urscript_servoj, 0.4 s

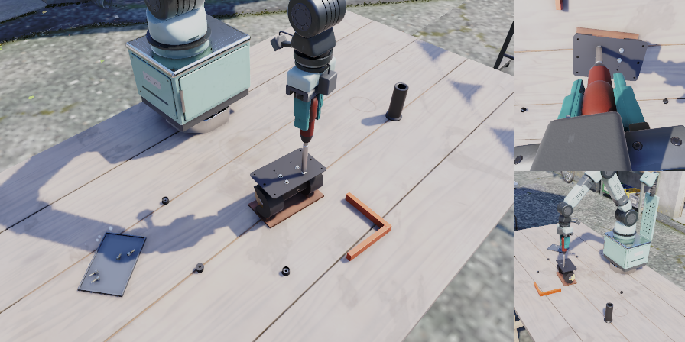R joints 4 26 2 110 -1 43 -10, 447 -50 260, 1 0 -100, 14 -99 0, 34. Camera 879 -612 814, -51 49 -71, 70 71 -1
servoj([0.0685, 0.4560, 0.0289, 1.9250, -0.0177, 0.7509, -0.1692])
rq_move(163)

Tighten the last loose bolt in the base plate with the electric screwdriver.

servoj([0.0715, 0.4553, 0.0328, 1.9196, -0.0116, 0.7708, -0.1730])
rq_move(255)
